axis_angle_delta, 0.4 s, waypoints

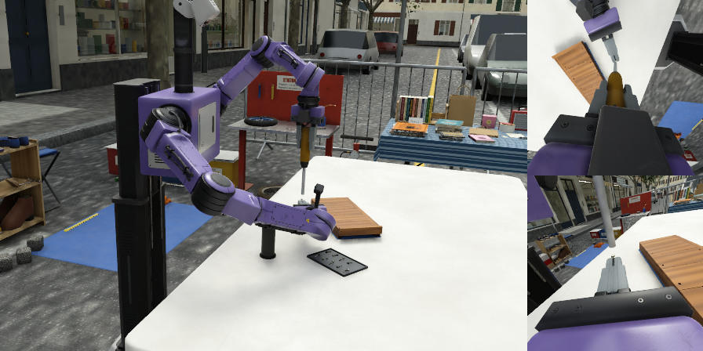R 461 -48 849, -34 94 -7, 94 34 0, 2. L 461 -38 1046, 0 0 -100, -98 19 0, 29. Base. Camera 610 -1597 1392, -17 95 -28, 98 19 3

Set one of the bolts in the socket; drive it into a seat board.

right position: 0.0 -0.1 0.0; rotation: -0.97 -0.14 -0.20 0.5; gripper: 0.0
left position: -0.2 0.0 -0.9; gripper: 0.0
base: 0.0 0.0 0.0
